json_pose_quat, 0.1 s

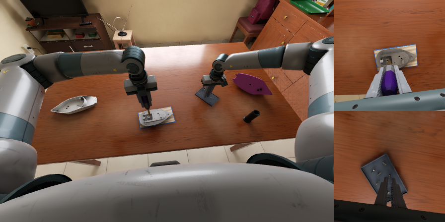R 606 -329 29, 0 1 -100, -3 100 1, 10. L 476 65 170, 0 -1 -100, 13 -99 1, 29. Base. Camera 123 -8 688, 50 -5 -86, -9 -100 0
{"right": {"position": [0.606, -0.329, 0.029], "rotation": [0.002, 0.017, -1.000, -0.003], "gripper": 0.010}, "left": {"position": [0.476, 0.065, 0.170], "rotation": [0.007, 0.998, 0.064, 0.001], "gripper": 0.029}, "base": [0.000, 0.000, 0.000]}

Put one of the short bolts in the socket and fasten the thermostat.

{"left": {"position": [0.475, 0.065, 0.166], "gripper": 0.019}}
